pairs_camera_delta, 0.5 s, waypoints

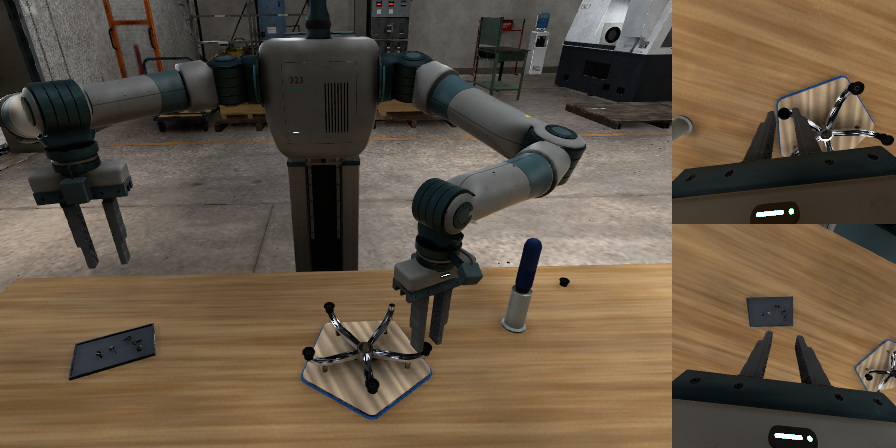R -400 59 695, 2 89 46, 97 -13 21, 40. L 160 203 700, 1 89 46, -90 21 -38, 30. Camera 586, -1 -89 -46

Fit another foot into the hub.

R: position x=+0 y=+0 z=+0 | L: position x=+0 y=+3 z=+0 rotation rx=+0.1 ry=+0.0 rz=+0.0 grip=-21
